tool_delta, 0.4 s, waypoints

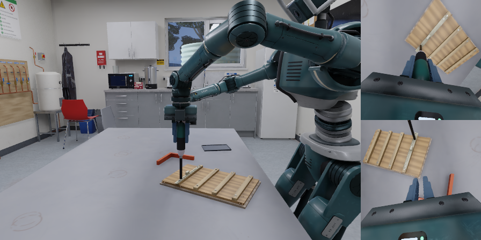R 13 278 1024, -5 79 -62, -100 0 8, 13. L 0 225 805, -1 100 1, 100 1 -8, 30. Base. Camera 404, 0 19 98, 100 1 0

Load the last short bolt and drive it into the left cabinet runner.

R500500500500500500500 L499502506498499500470 B500500500
